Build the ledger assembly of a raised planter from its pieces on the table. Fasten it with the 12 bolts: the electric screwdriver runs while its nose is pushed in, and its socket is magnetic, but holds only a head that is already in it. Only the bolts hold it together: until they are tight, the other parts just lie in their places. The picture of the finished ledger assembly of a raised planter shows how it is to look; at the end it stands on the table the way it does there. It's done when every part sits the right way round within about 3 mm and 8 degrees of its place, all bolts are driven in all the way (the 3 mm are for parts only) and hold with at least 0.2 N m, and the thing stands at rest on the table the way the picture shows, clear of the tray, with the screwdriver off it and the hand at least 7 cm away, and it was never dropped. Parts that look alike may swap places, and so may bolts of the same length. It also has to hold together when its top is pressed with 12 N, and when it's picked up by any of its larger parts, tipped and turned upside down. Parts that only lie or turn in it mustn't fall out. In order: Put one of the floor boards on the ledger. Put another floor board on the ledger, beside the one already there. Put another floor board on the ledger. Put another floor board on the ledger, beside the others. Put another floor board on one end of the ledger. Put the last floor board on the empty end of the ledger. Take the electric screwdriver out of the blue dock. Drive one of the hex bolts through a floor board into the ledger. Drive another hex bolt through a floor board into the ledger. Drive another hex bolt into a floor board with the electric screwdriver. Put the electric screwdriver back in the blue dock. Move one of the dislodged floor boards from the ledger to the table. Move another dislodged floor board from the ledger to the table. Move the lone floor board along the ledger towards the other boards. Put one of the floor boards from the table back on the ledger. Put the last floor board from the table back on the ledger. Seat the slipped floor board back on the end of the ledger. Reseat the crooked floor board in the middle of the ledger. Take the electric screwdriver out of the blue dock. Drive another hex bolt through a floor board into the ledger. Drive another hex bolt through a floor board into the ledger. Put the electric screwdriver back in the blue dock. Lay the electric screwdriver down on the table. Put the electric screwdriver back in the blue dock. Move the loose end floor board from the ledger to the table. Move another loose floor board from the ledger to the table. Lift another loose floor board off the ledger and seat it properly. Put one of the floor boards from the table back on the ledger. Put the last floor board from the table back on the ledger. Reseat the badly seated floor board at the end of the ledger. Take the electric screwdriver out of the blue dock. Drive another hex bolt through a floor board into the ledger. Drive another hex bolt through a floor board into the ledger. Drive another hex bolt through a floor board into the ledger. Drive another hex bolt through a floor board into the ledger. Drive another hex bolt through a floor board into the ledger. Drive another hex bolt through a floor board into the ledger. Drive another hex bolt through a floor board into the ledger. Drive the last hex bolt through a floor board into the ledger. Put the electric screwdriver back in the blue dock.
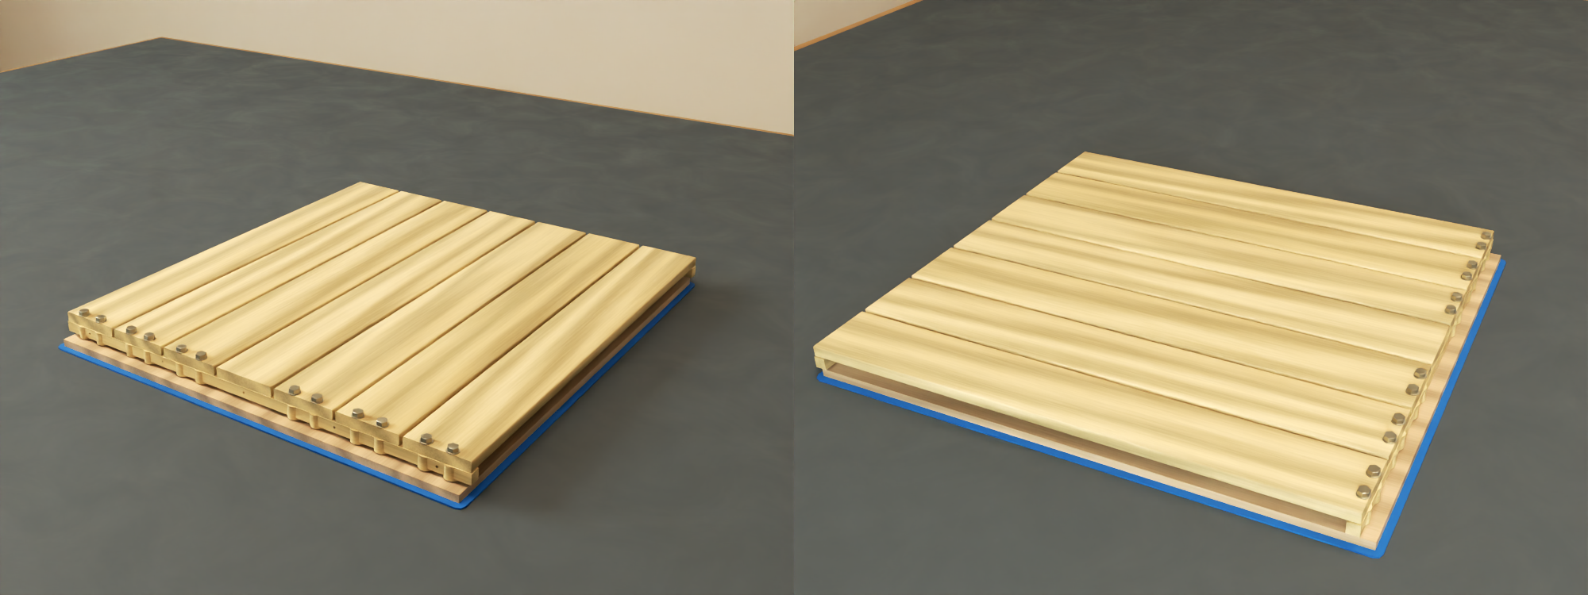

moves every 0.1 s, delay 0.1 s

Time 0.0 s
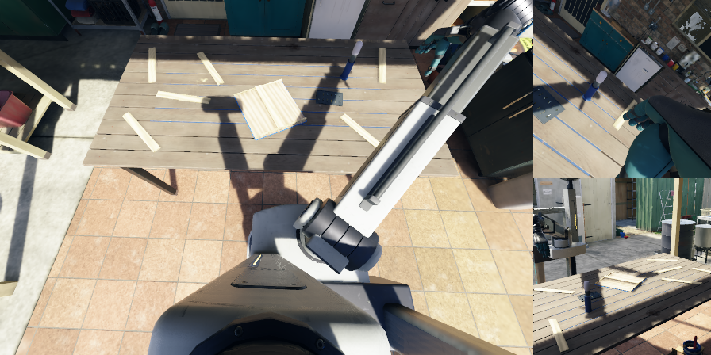C569 R641612408500600501502499600093t515490622i521603619m504605623r487605619l472601598e629570362

R500500501
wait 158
R500498501
R500492501
R499485500
R499479500
R500474501e500472500
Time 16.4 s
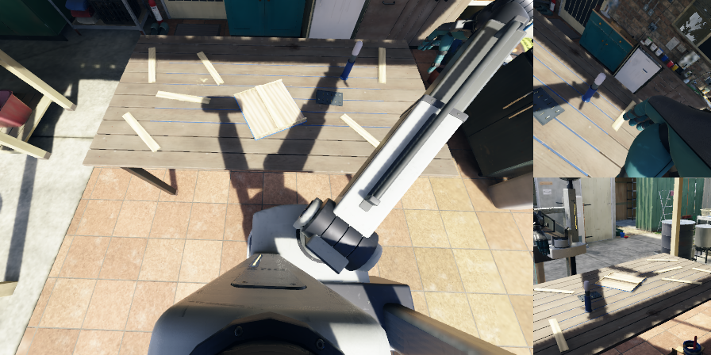C569 R641606408500600501502499600093t515490622i521603619m504605623r487605619l472601598e629564362

R500470501e500467500
R500468501e499464499
R500468501e499463499
R500469501e499464499
R500470501e499465499
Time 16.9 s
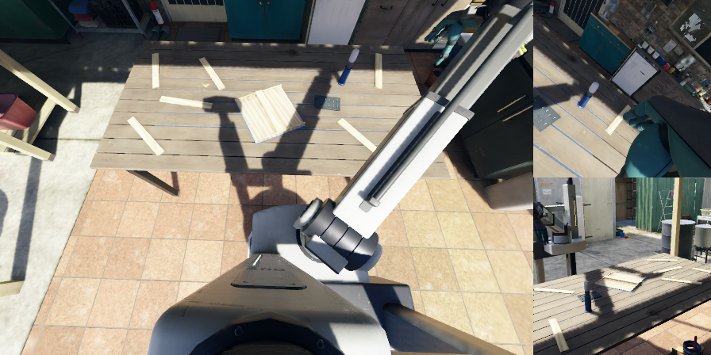C569 R644599406500600500503500600093t515490622i521603619m504605623r487605619l472602598e632560360

R500474501e499468498
R500480501e499473498
R500486501e499479498
R500493501e499486498
Re499492498
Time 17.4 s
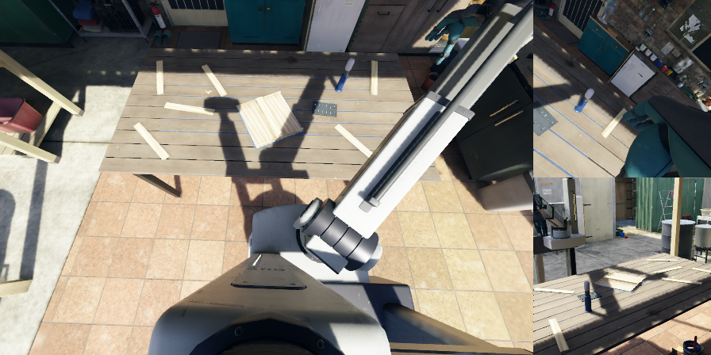C569 R649604411500600500503500600093t515490622i521603619m504605623r487605619l472602598e637562365

hold
hold
hold
hold
hold
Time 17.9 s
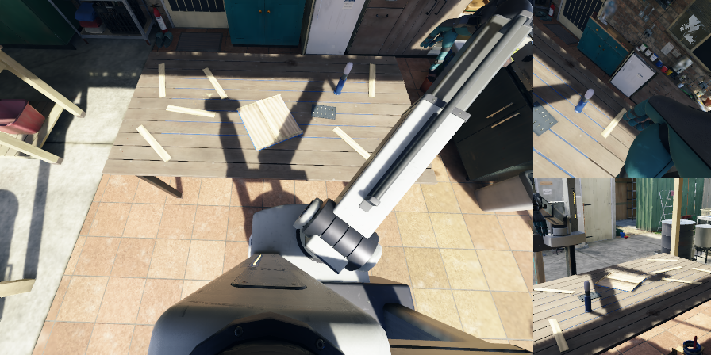C568 R643605410500600500503500600093t515490622i521603619m504605623r487605619l472602598e630564365

Ri498500500m500487501r500495501l500499500
Ri496500500m500463495r500474502l501486506
Ri495500500m501441477r501442488l504458504
Rm502448467r503436465l508440486
Rm502468470r504455462l508448469
Ri499500500m501488483r503481469l507471469
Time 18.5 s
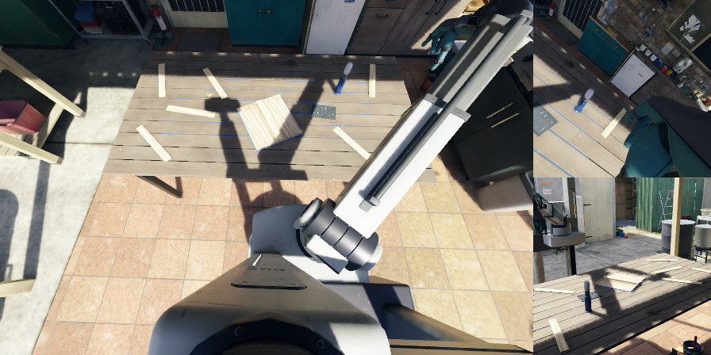C568 R643605410500600500503500600068t515490622i516603619m505543599r489541601l477550598e630564365

Rm501496493r501496490l503492485
Rm500499497r500499497
Rr500499498l501499497
hold
hold
Rr500500498l501500498
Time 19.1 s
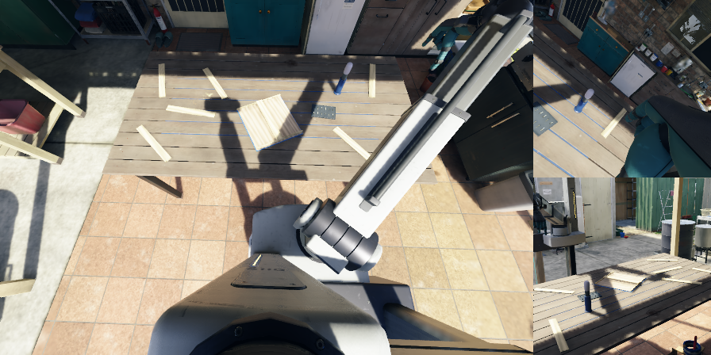C568 R643605410500600500503500600065t515490622i516603619m506537587r491531579l482532571e630564365

Rl501500499
hold
Rr500500499
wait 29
B500502500
B502507500
B505515500
B507523500
B509531501
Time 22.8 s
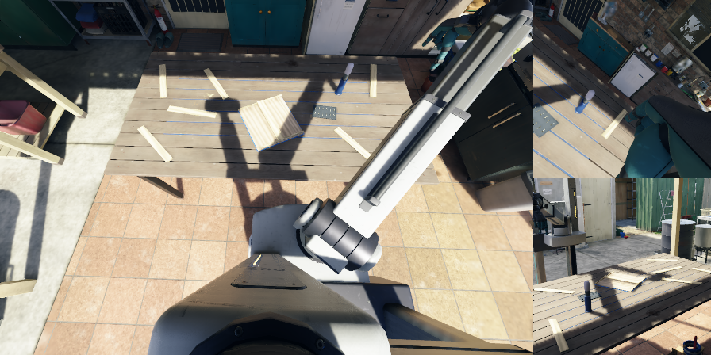C568 R640606411500600501503499600065t515490622i516603619m506537587r491531579l482532570e626564366

B512539501
B514546500
B516551500
R499500501 B517557501
B518561501
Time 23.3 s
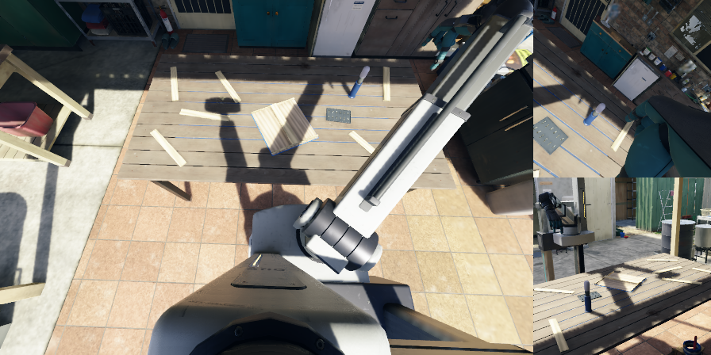C569 R639609411500600501503499600065t515490622i516603619m506537587r491531579l482532570e623567366

B519564501
B520567501
B521568501
B521567501
B520566501
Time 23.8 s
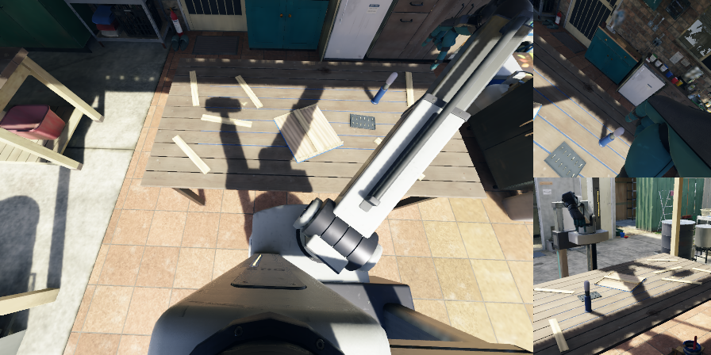C569 R643608408500600501505499600065t515490622i516603619m506537587r491531579l482532570e626567364

B519564501
B518560501
B516555501
B515549500
B513543500
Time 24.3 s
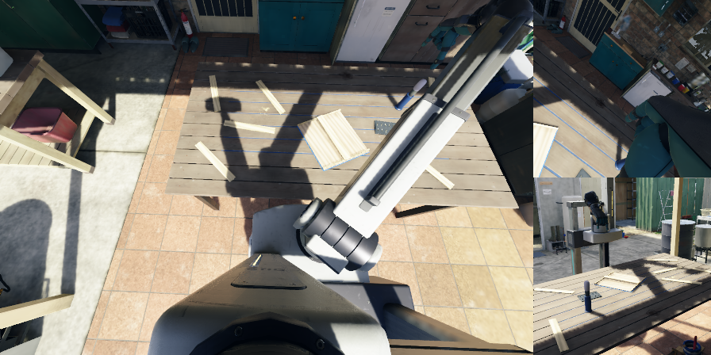C568 R634604415500600500503500600065t515490622i516603619m506537587r491531579l482532570e620563370

B511536501
B509528501
B506520500
B503512500
hold
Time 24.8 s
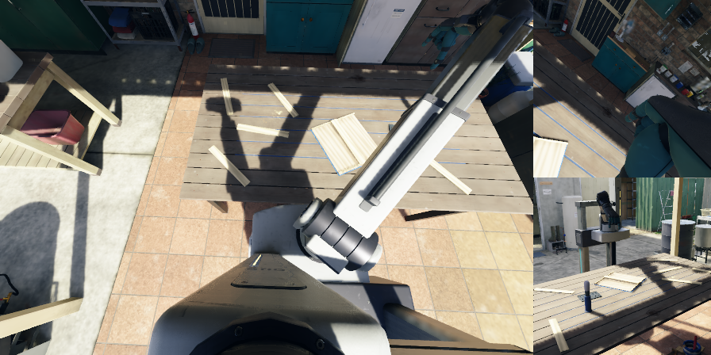C569 R644606408500600500503500600065t515490622i516603619m506537587r491531579l482532570e632565362

hold
hold
hold
hold
hold
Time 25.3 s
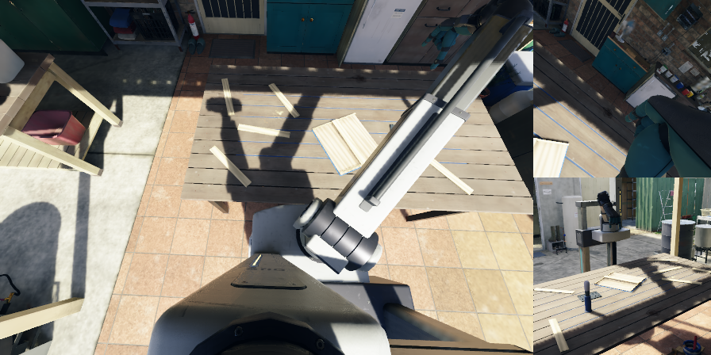C569 R644606411500600501504499600065t515490622i516603619m506537587r491531579l482532570e631564365

hold
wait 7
R497501502t500503500i500498501
R489504504t500506500i500495502
R481509507500499500500t500509500i500492502
R475516509499498500500t500511500i499490503
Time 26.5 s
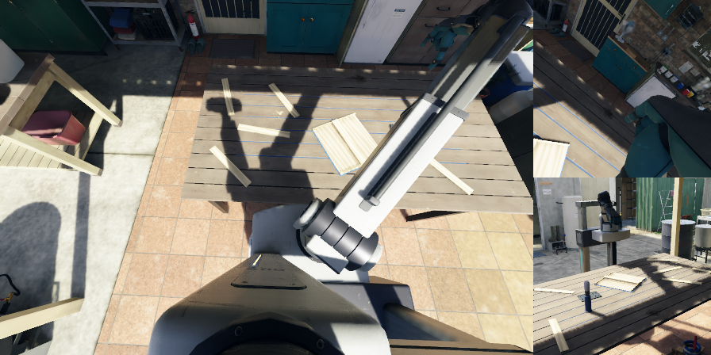C569 R641607412500600501504499600059t515494622i516600620m506537587r491531579l482532570e627566366

R470523509499498500500t500510498i499490499
R464529510499498499500t500511490i500492495
R462533510499498499500t500511487i500492490
R462534511499498500500t501509488i501491487
R463535511499498500500i500496493
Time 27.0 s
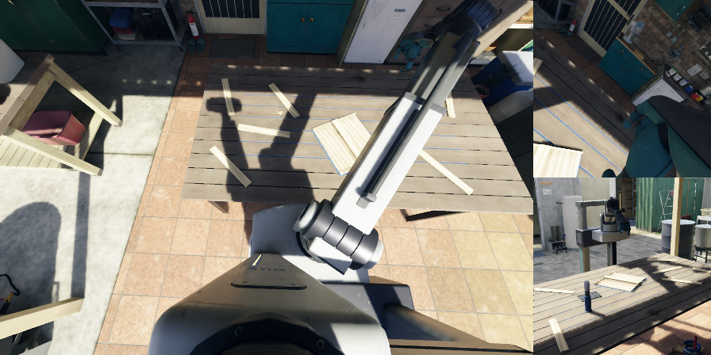C569 R621624418501600498500502600032t515513610i515583612m506537587r491531579l482532570e611579371

R462536511500498500500t501504496i501496493
R462537510500498500500t500505498i500496499m500499499r500500498
R462537509499498500500t500511497i501488497m500498496r500499496l501499497
R463535508499498500500t501516496i502484495l502499496
R465533507500498500500t500498500i500502498m500501501r500500501l500501501
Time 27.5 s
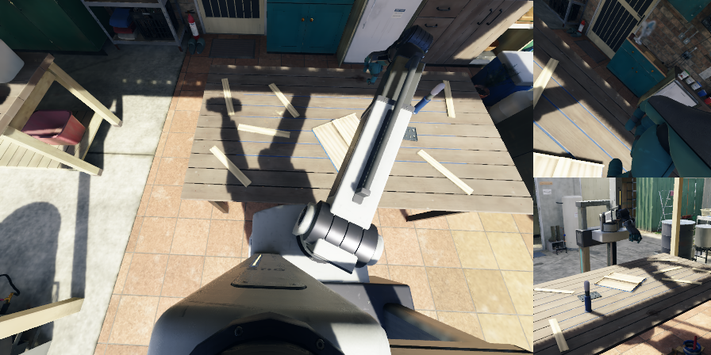C569 R602641422502600497496503600017t516522606i517574607m506535585r491531577l482532569e594596374

R465534506500498500500r500501502l500501502
R464535506499498500500
R464536507499498500500l500500502
R464536508499498500500
R465537507500498500500t500499500
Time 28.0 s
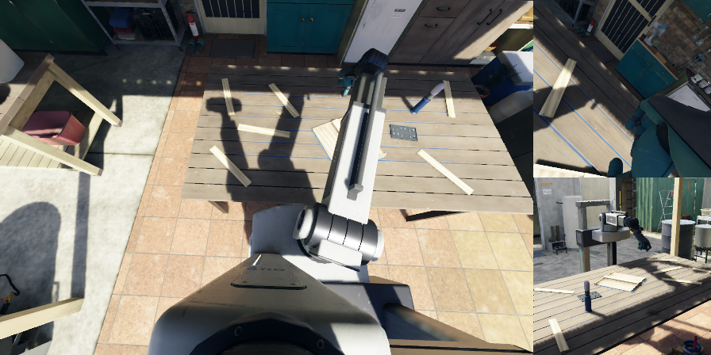C569 R583661426502600496493504600024t516518606i516578605m506536587r491532579l482532570e578611377

R467538506500498500500
R468539504499498500500
R469539503499498500500
R469540502
R467540502500498500500
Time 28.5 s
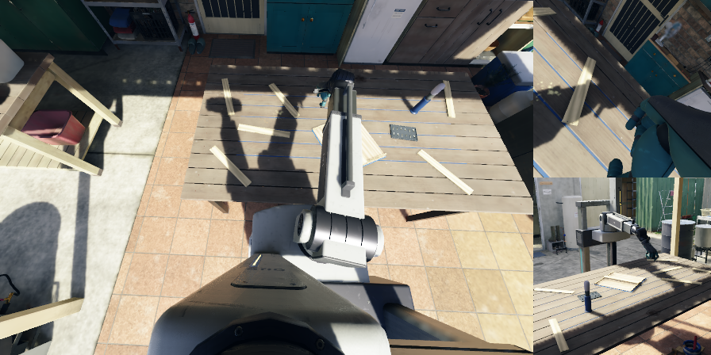C569 R565682428503600495489506599025t516518606i516578605m506537587r491532579l482532571e564629380

R467539502500498499500
R469540502
R473539501499499500500
R479536501
R485531501500499500500
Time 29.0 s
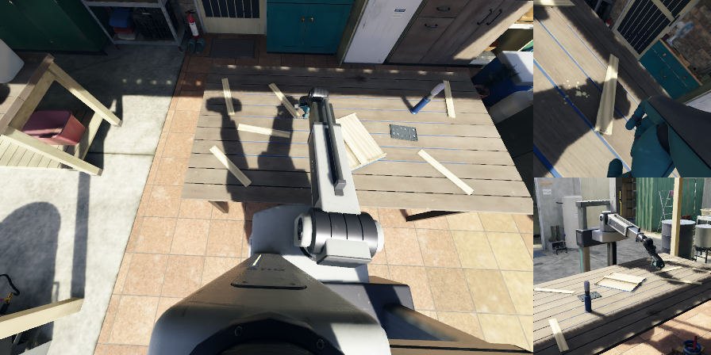C569 R549703429505600493487507599025t516518606i516578605m506537587r491532579l482532571e551646382

R489526502
R494518502
R498509501
hold
R500500500
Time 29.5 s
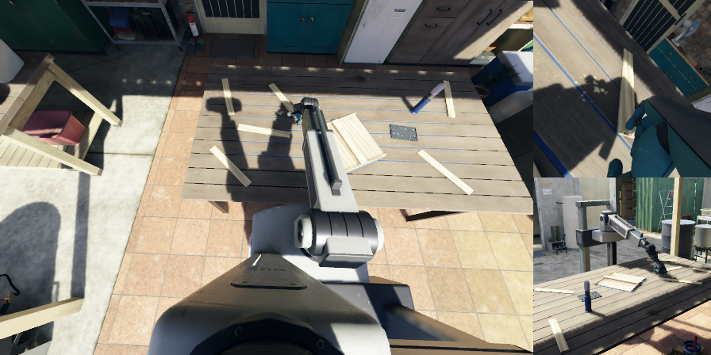C569 R544714429505600494486507599025t516518606i516578605m506537587r491532579l482532571e548653382

hold
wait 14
R499500500500500501500
R493497499500501502500
R484495497500503504500
R476496495499505506500
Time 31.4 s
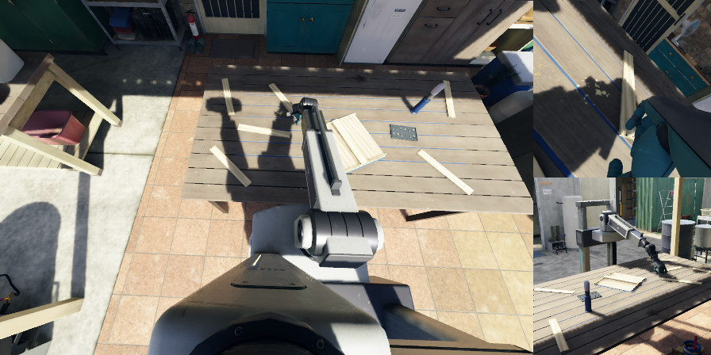C569 R539712428500600494489506599025t516518606i516578605m506537587r491532579l482532571e546653381

R471498492499507508500
R466499490499509510500
R461499489499509511500
R458500487500509511500
R457501486501510511500
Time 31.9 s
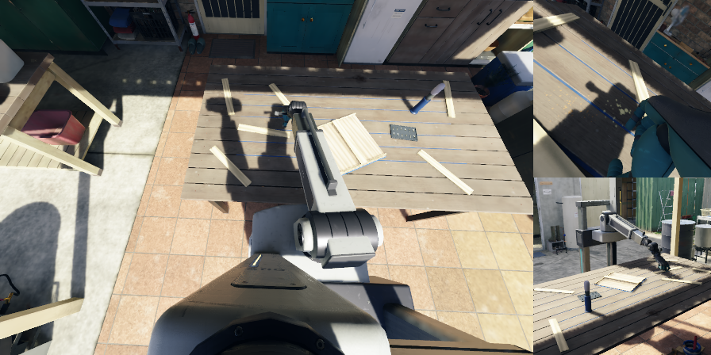C569 R520712423483598494502507600025t516518606i516578605m506537587r491532579l482532571e534653375

R458502485501510511500
R460503484501509511500
R465503485501508510500
R471503486501507509500
R478504489500504506500
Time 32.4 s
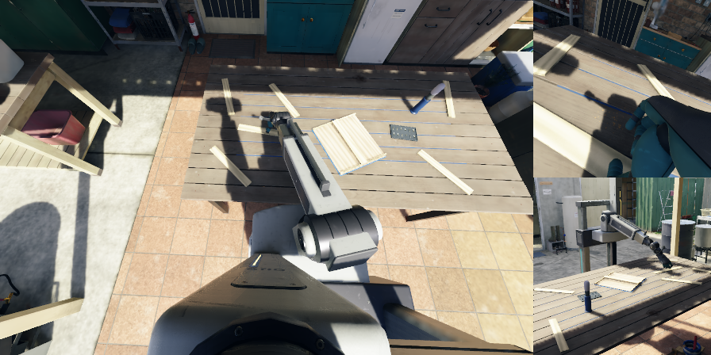C569 R499713415465594501518506598025t516518606i516578605m506537587r491532579l482532571e520656365

R484505493500502504500
R491504497
hold
hold
hold
hold
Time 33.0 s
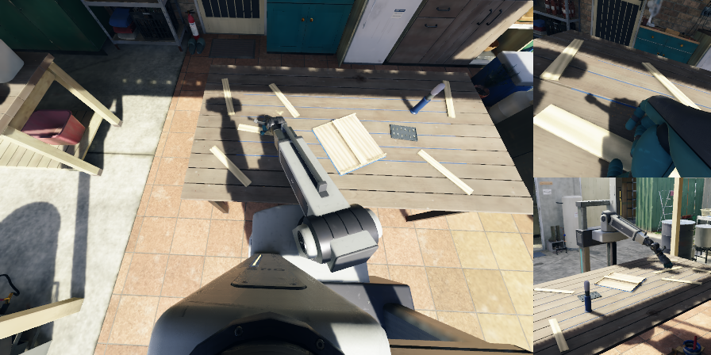C569 R494714413462592501519507598025t516518606i516578605m506537587r491532579l482532571e517658362

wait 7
R501501500
R502504501500501500500
R503507502
R503509503
R503509503
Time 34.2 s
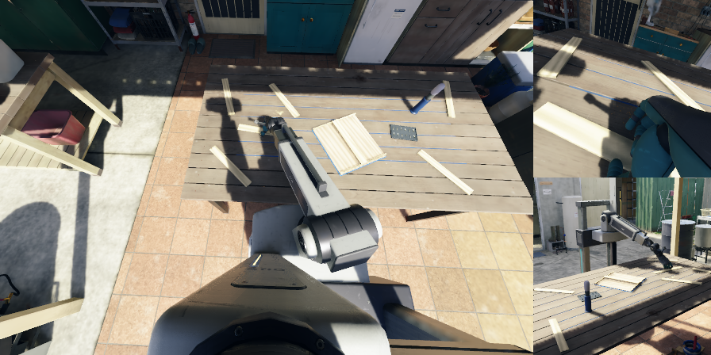C569 R495718414462592502520507598025t516518606i516578605m506537587r491532579l482532571e518660363

R502508502
R501506501
R500505500
R500505500
hold
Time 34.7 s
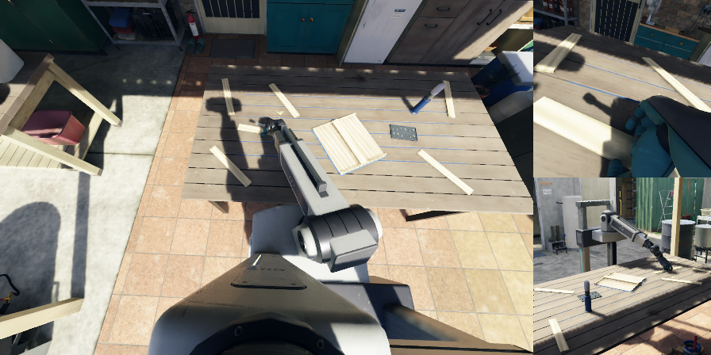C569 R495720414462592502520506598025t516518606i516578605m506537587r491532579l482532571e518663363

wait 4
Ri500501500
hold
hold
Rt500501500i499499501
R501501501t501504498i500496501
hold
R501502500t501504498i501495500
R500502500t500499500i501495500
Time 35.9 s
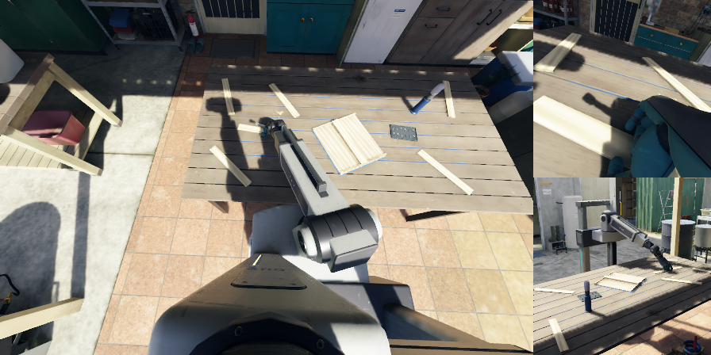C569 R495720414462592502520506598020t517521605i517576605m506536587r491532579l482532571e518663364

Ri500495500
Ri500495500
Rt500504499i500499500r500499499l501500500
Rt500506498i500498499m500499497r500499496l501500498
Ri500498499m500498496l501499497
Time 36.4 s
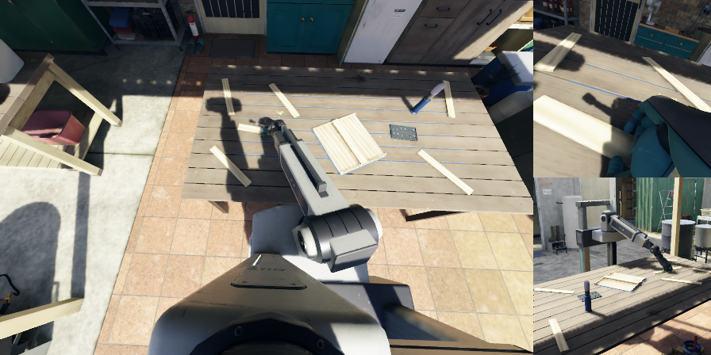C569 R495721414462592502520506598017t517522605i517572605m506536586r491531578l482532570e517663363

R501502501t500506498i500496499m500498496r500499496l501499496
Rt500506498i500495499m500498496r500499496l501499496
R501502501t500507498i500494499m500498496r500499496l502499496
Rt500508498i501493498m501499496r500499496l501500496
Rm501499496r500499496l501500497
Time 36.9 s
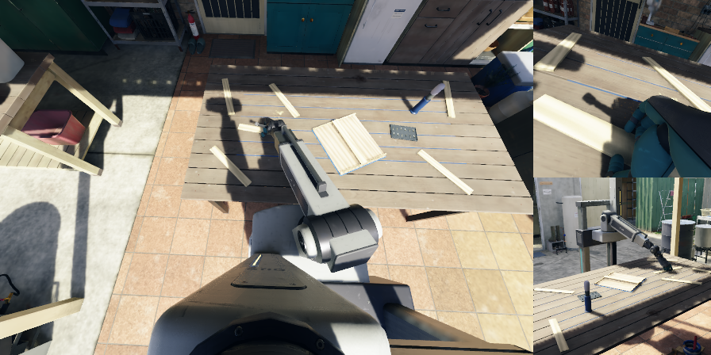C569 R495721414462592502520506598015t517522605i517572604m507533579r492530572l483530563e518663364

Rt500509497i501492498m500499496r500499496l501500497
Rm500499496r500499496l501500497
Rm500499496r500499496
Rm500499496r500499496l500500498
R501499501i501493498m500500497r500500496l500501498
R500495501m500500497
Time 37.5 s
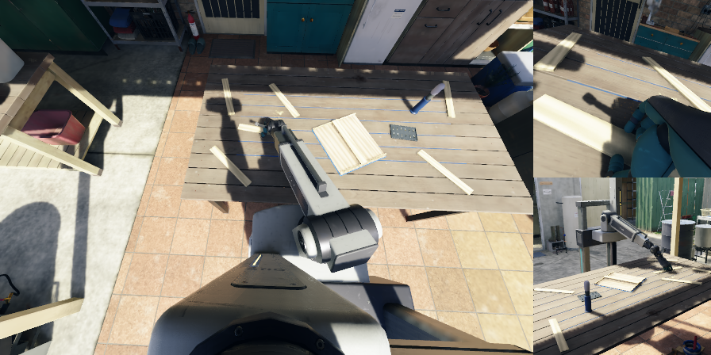C569 R495721414462592502520506598014t517522605i517571604m507532573r492528567l483530558e518663364

R500492501m500501498r500500497
R501491501t500509497i501492497r500500497
R501488501t501509497
R501485501
R501485501
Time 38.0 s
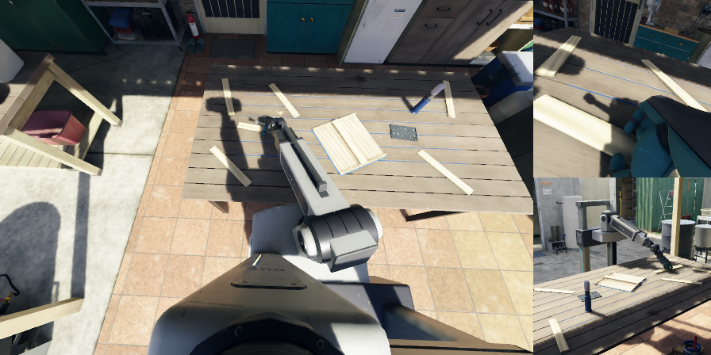C569 R495716414462592502520507598013t517524604i517571605m507533570r492528564l483531557e518658363

R501487501i501491497
R501491501
hold
hold
Rt500508498
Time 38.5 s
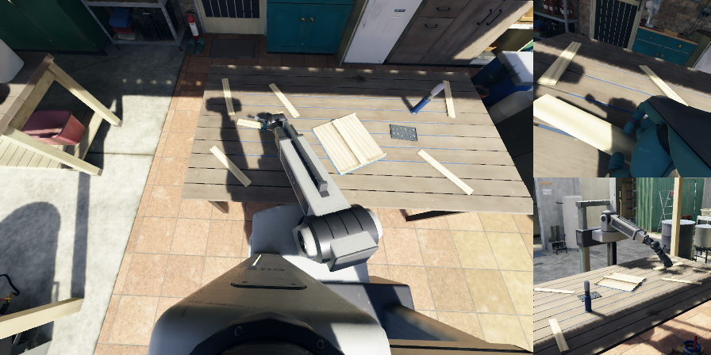C569 R495711414462592502520507598012t518525604i517570605m507533570r492528564l483531557e518655363

hold
hold
Rt500509497i502491496
hold
hold
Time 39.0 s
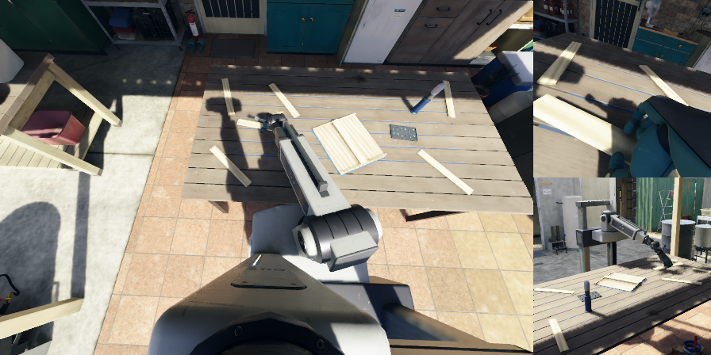C569 R495711414462592502520507598011t518525605i518570605m507533570r492528564l483531557e518655363

Ri501491496
hold
hold
Rt500509496i501492497
Rt500506499i500497500
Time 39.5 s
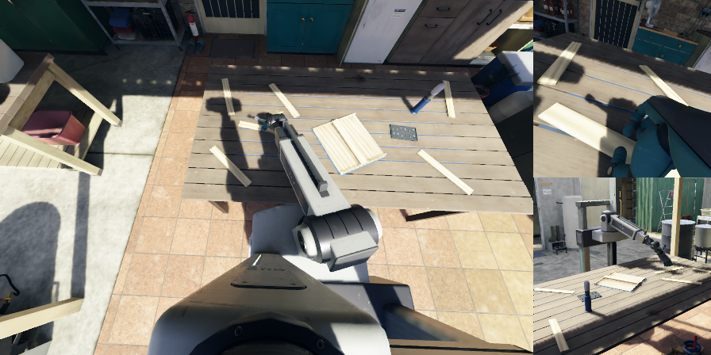C569 R495711414462592502520507598000t518534601i519561601m507533570r492528564l483531557e518655363

Ri500497501
Rt500504500i500497500
Rt501504499i501496499
R504498501t501505499i501495499
R511494502500501500500t501505499i501495499
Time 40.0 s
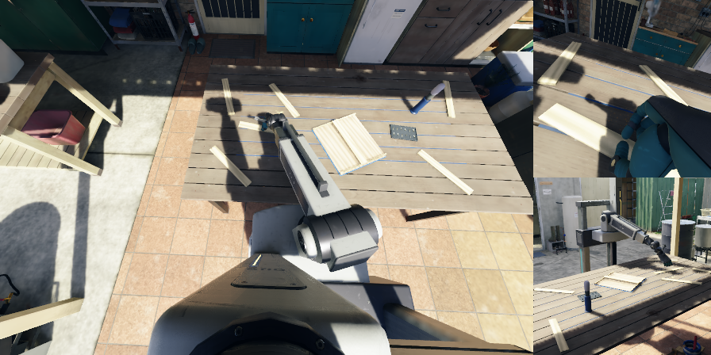C569 R496710414462592502520507598000t518541601i520556601m507533570r492528564l483531557e518655363

R499501500500500500500t500505499i500495499
Rt500505499i500496499
Rt500505499i501495498
Rt500505498
Rt500505498i501495497
Rt501506498i501495497
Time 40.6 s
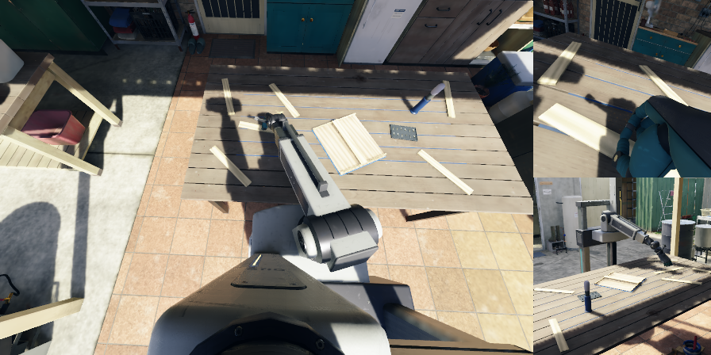C569 R495711414462592502520506598000t518544602i520554602m507533570r492528564l483531557e518655363

hold
Rt501505497
Rt501505497
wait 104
R501501502t500501499i500498498m500500502r500501501l500500502
R501502503500501500500t498489504i499510502m500501508r500500504l500500507
R501503504t498478505i498522503m500502510r499502510l500501508
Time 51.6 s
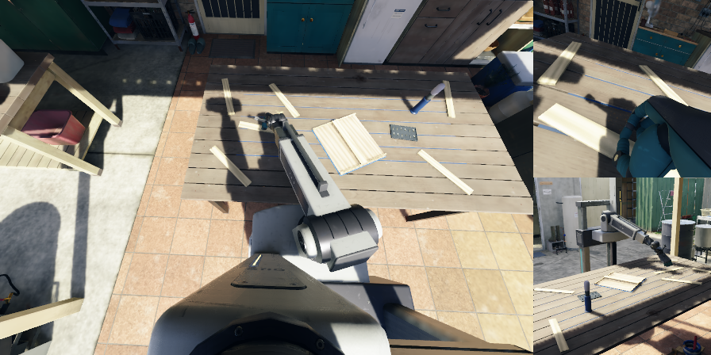C569 R495711415462592502521506598000t517542603i520556602m507533573r492529566l483531559e518655364

R501503504500501500500t498476504i496523503m500502509r499501507l500500507
R501503504m499503509r499501504
R502503504500502500500t500492500i498506500m499502507r500501503l500500503
R502503504r500501503
R501503504r500501503l500501502
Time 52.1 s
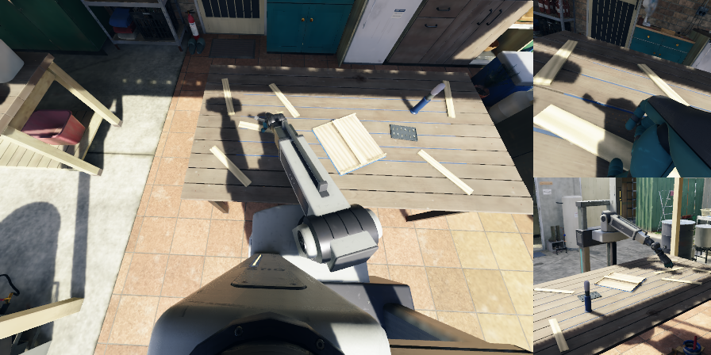C569 R495713417462592503523506597024t516518607i516579605m506536586r491530575l482531566e517657365

R501503503500501500500r500501503l500501502
Rl500501504
hold
hold
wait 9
R501505501
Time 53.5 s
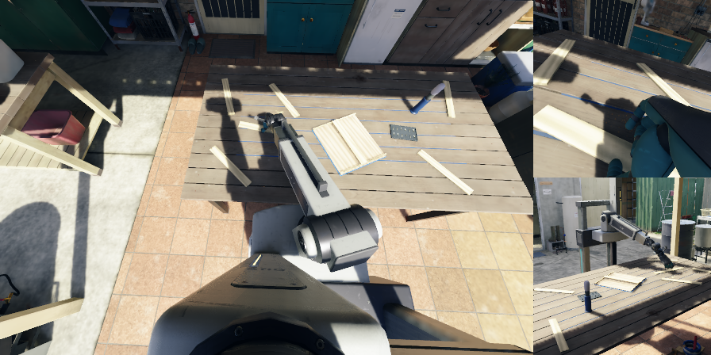C569 R496714417462592503524506597025t516518607i516579605m506536587r491532579l482532570e517657366

R501510501
R500512501499499500500
R500511501
R501509501
R501507501
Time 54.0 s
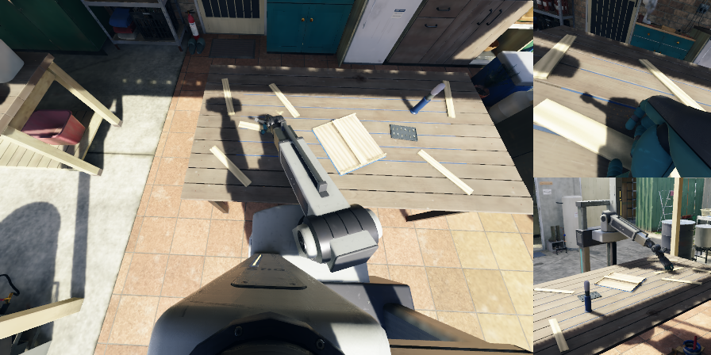C569 R495719417462593502523507597025t516518607i516579605m506536587r491532579l482532570e517662367

R501505501
R500504501
R500504500
R500503500
hold
